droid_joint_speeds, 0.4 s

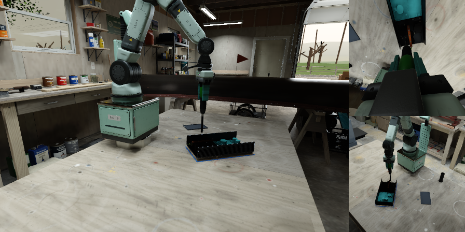R joints -2 17 14 123 -7 40 -19, 368 63 271, 0 0 -100, 63 -77 0, 37. Camera 613 -800 418, -40 88 -26, 91 42 1

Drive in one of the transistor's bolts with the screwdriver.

[-0.09, 0.26, -0.08, 0.14, -0.13, -0.39, 0.13, 0.99]
